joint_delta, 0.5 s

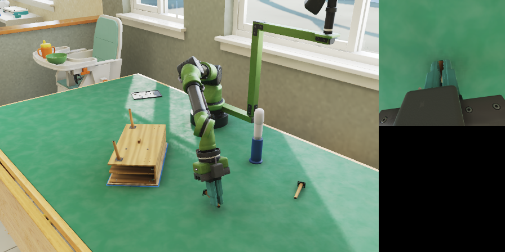R joints -29 66 37 52 -44 61 -38, 428 480 35, 7 34 -94, 97 -22 -1, 8. Camera 1105 1139 717, -59 -68 -42, -76 66 0

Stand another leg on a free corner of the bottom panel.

R631415587689498492354492
